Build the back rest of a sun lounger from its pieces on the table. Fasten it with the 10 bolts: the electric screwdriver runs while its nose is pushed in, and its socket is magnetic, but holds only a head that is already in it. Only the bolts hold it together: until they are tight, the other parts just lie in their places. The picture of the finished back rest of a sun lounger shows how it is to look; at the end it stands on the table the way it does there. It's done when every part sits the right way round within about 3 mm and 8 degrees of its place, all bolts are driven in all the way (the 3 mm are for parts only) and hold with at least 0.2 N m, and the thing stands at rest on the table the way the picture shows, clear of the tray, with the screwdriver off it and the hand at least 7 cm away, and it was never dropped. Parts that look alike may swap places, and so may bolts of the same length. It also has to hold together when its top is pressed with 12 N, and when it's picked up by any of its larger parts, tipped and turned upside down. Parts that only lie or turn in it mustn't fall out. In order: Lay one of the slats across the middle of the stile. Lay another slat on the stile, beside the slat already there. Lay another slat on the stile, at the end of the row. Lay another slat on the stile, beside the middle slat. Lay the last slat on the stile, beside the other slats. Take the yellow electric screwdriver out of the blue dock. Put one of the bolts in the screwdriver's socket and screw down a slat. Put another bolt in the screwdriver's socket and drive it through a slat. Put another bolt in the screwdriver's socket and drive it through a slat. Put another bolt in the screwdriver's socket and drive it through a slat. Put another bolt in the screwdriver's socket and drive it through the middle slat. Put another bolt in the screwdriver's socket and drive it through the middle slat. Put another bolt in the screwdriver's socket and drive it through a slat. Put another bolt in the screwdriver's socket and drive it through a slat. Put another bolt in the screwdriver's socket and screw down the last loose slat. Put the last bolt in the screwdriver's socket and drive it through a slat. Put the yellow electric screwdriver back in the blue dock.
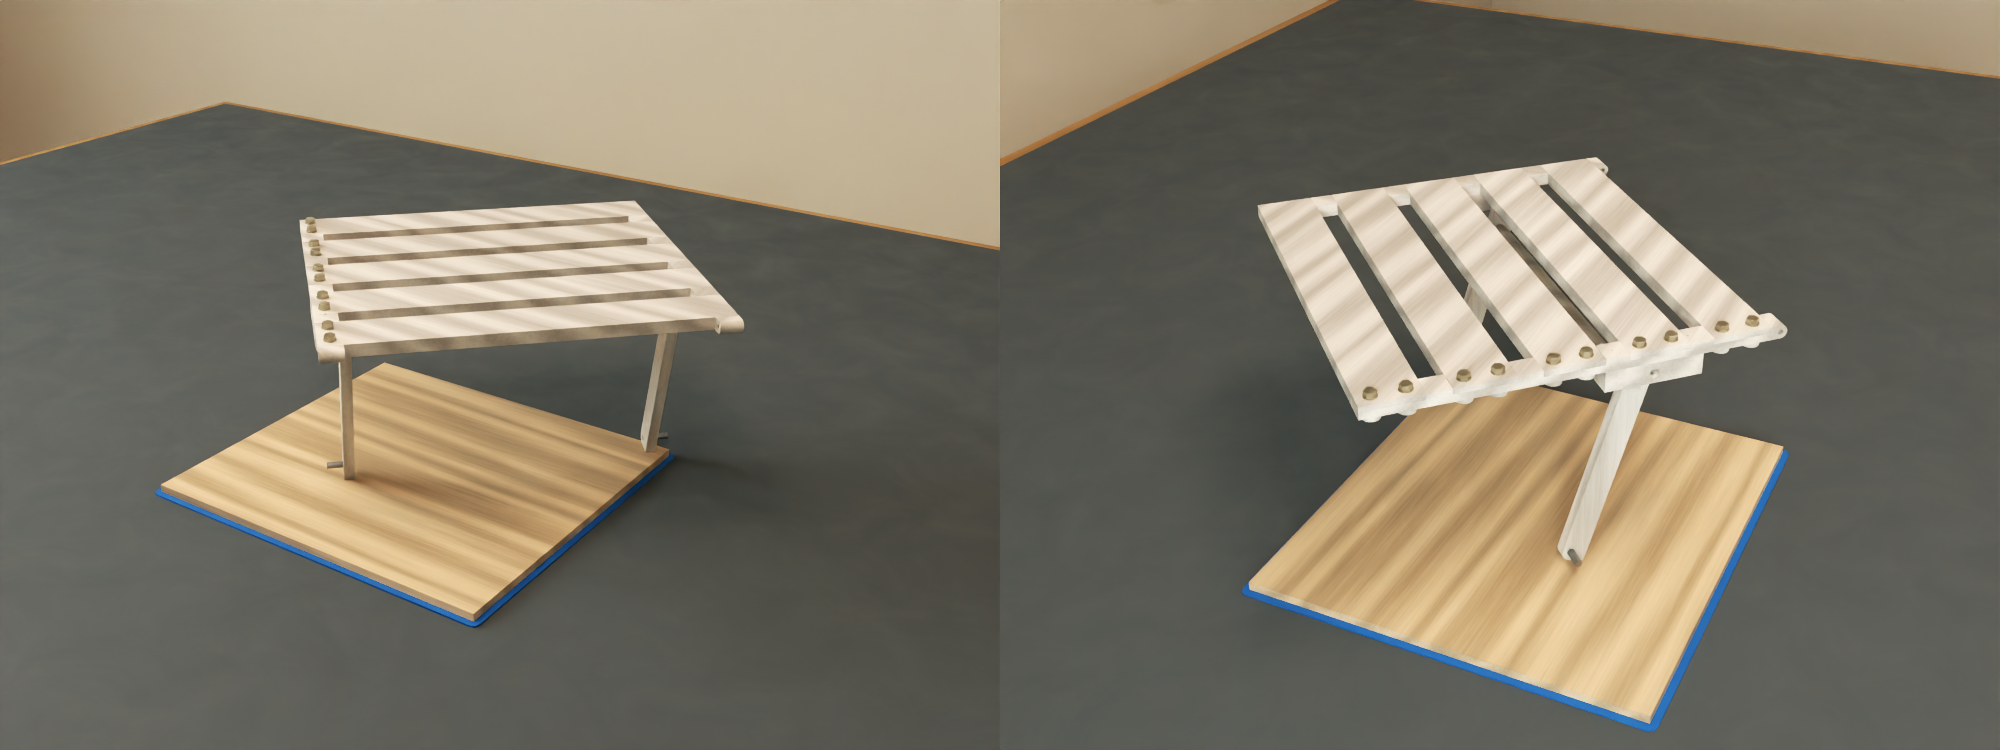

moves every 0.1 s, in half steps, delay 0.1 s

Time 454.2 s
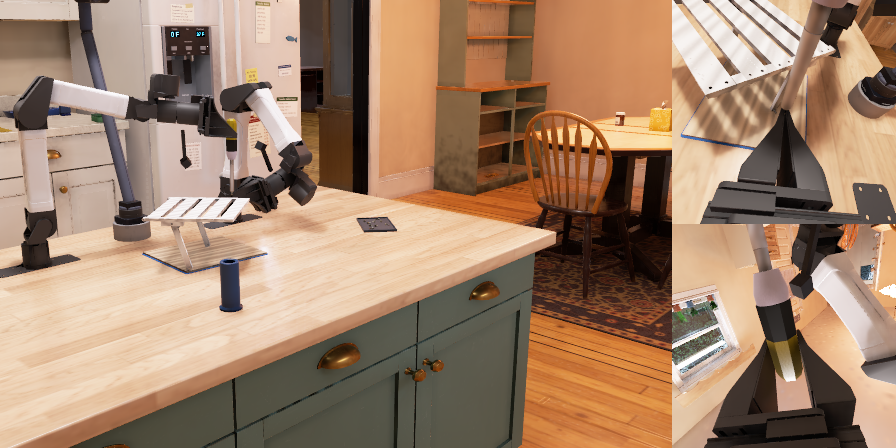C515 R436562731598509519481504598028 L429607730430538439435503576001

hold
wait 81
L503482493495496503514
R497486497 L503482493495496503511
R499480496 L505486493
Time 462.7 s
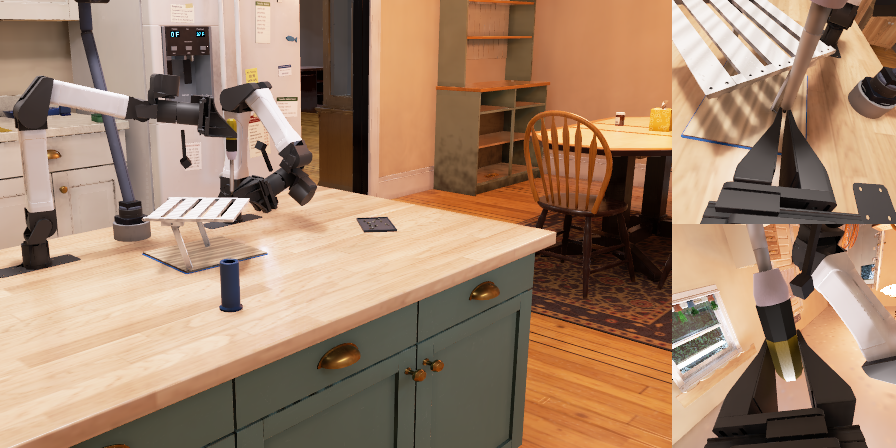C515 R436562730598509519481504598028 L429607730430538439435503576015

R501464496506500490500 L505492497498498502500
R504450499507500486500 L508500500502500502500
R504438499509500484500 L515502505
R505424497510500481500 L525500511504502499500
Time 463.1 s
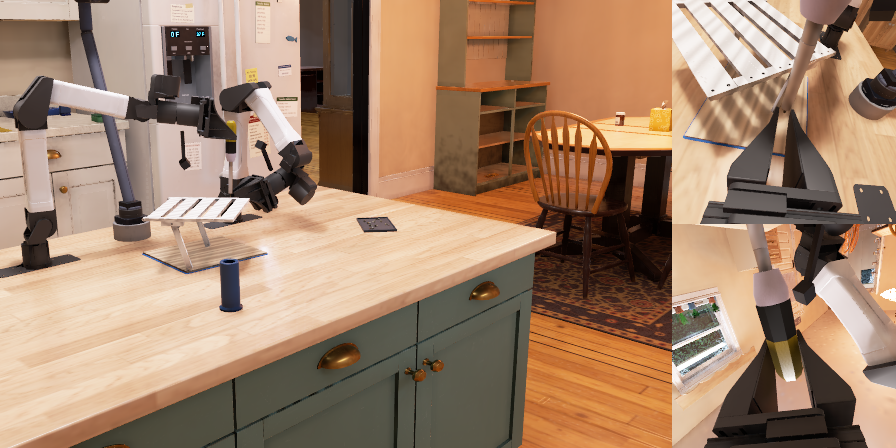C515 R436563730598511519481505598028 L429606730431538439435504576012

R507410486510498479500 L536492506505504493500
R509396469511496477500 L545484490507510486500
R514398446509494475500 L552478468510514479500
R520408424506490474500 L560474448512516473500
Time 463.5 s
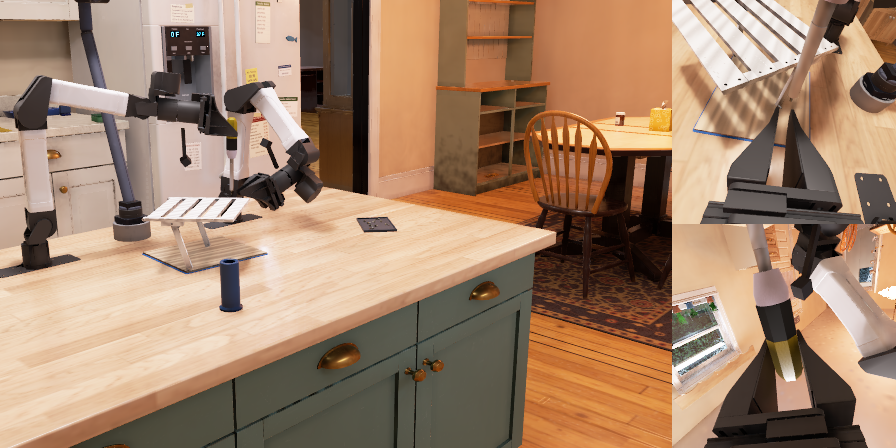C515 R437560729598509520480504598028 L434605730430541442437504578012

R521416421506490474500 L556474428515520468500
R520426436505492476500 L546480412517522467500
R512432460 L525488402520524469500
L504498401520524469494
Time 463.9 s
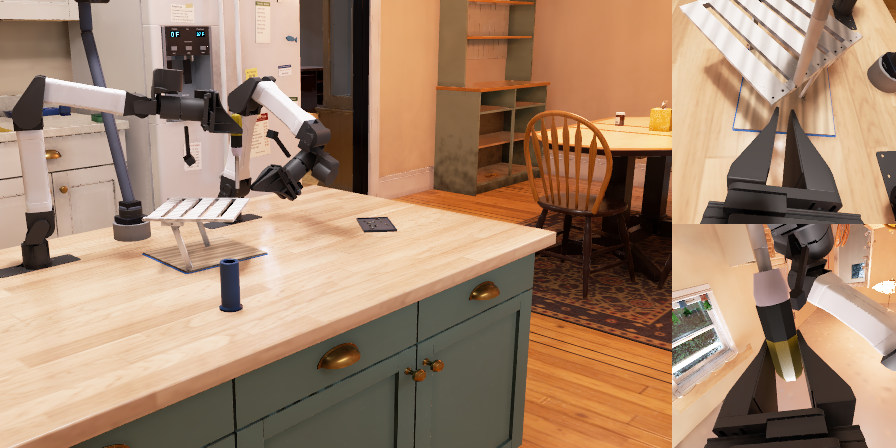C515 R442558717597507525475504597028 L444601719434558453447509585012

R500434490 L483506405520526471500
L466514413516526472500
L462522431515522476500
L464532451513516483500
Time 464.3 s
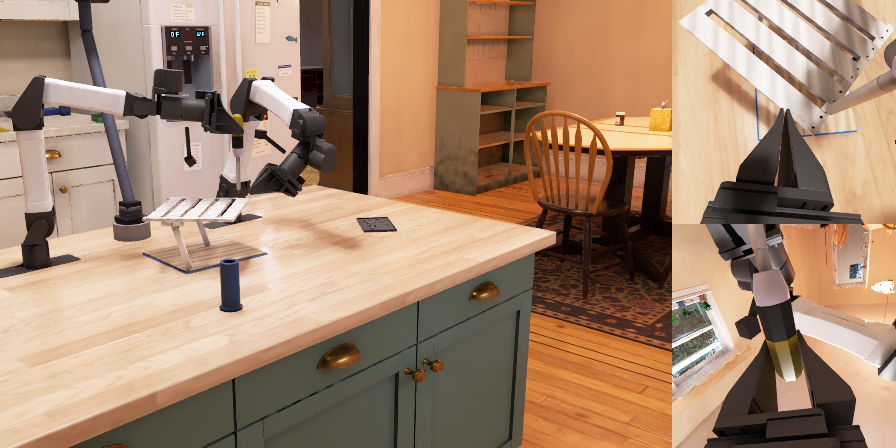C515 R443558715596507526474505596028 L443601704439573469462507592003

L475534471508510490500
L487532487
L497526495503502497500
L500528498
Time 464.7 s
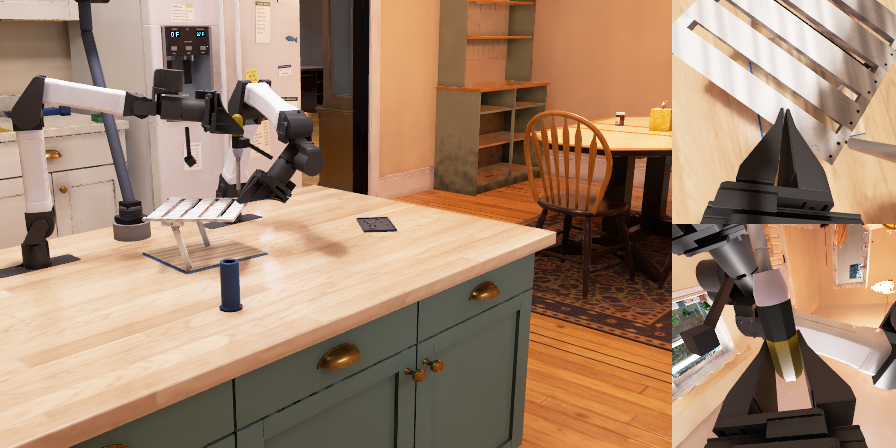C515 R443558715596507526474505596028 L438605698442578477470505595003

L502530502505502495500
L504528501506502492500
L507530503508502492500
L509532502510504490500
L509532502
L509532502
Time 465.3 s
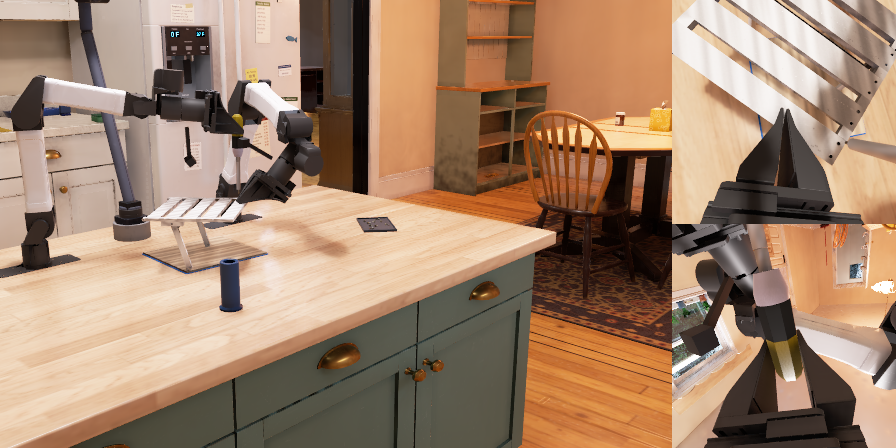C515 R443558715596507526474505596028 L438605698443579478470505595003

hold
hold
hold
hold
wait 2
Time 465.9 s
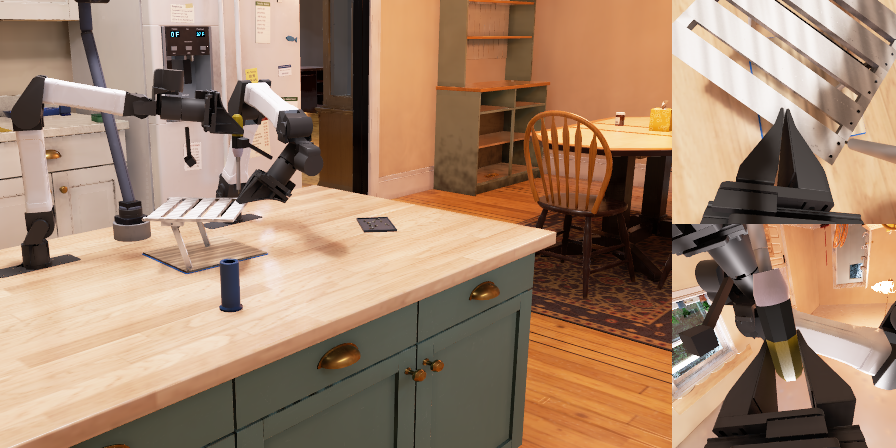C515 R443558715596507526474505596028 L438605698443579478470505595003

hold
hold
hold
hold
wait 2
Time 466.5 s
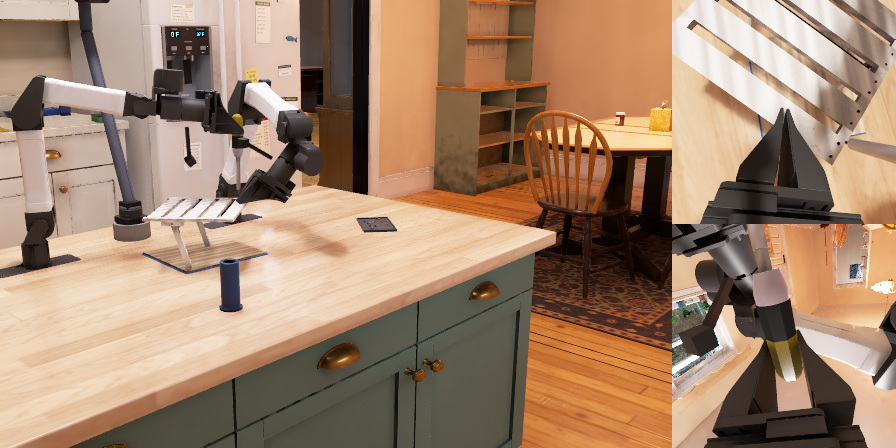C515 R443558715596507526474505596028 L438605698443579478470505595003

hold
hold
hold
hold
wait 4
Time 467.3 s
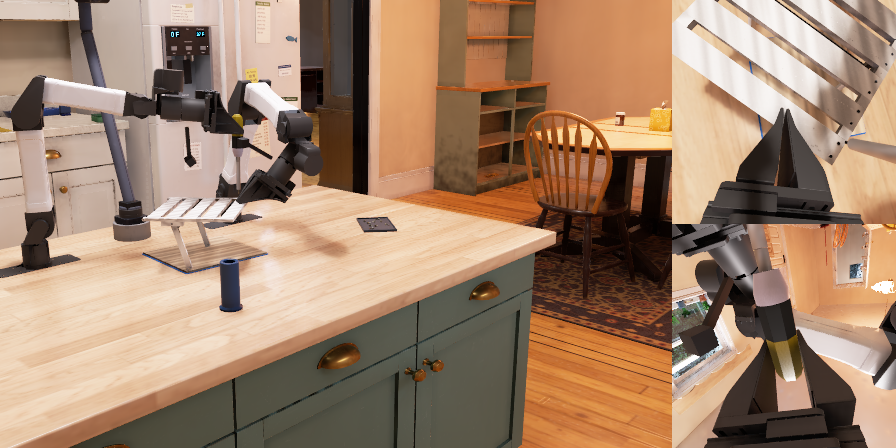C515 R443558715596507526474505596028 L438605698443579478470505595003

hold
hold
hold
hold
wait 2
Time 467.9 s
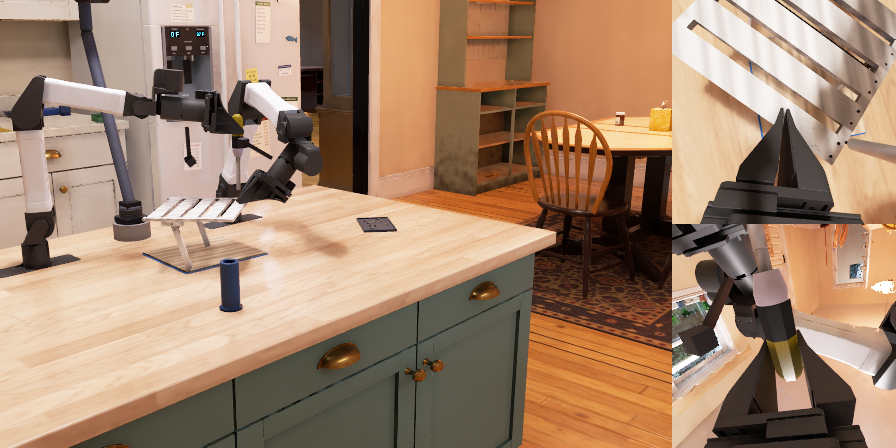C515 R443558715596507526474505596028 L438605698443579478470505595003

hold
hold
hold
hold
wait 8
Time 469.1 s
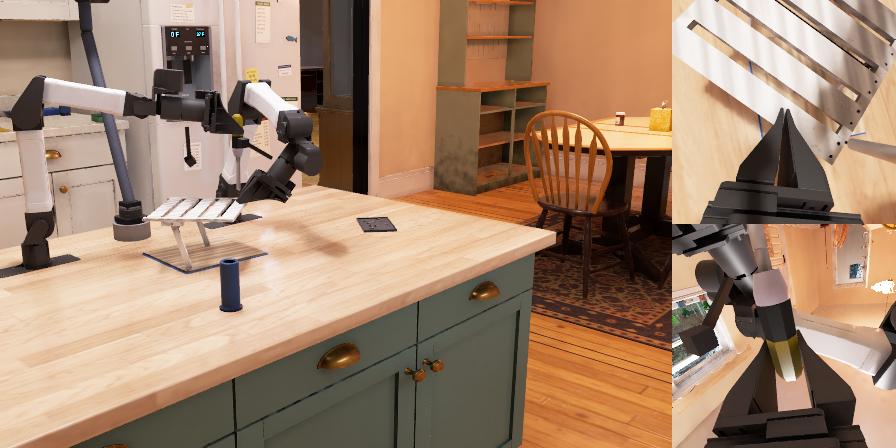C515 R443558715596507526474505596028 L438605698443579478470505595003

hold
hold
hold
hold
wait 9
